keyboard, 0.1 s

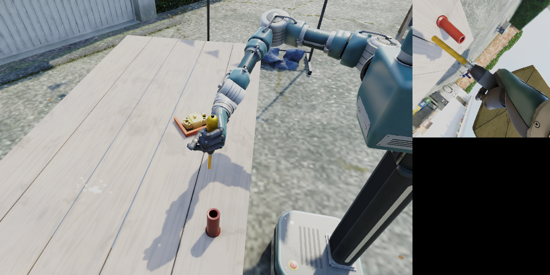R -45 512 505, -87 8 -49, 50 20 -84, 0, tips 10 51 119, 20 37 118, 6 40 72, -10 40 71, -22 38 68. Base. Camera 1538, 0 69 73, 100 1 0

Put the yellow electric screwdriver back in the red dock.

> d5 f1 s19 k1 q3
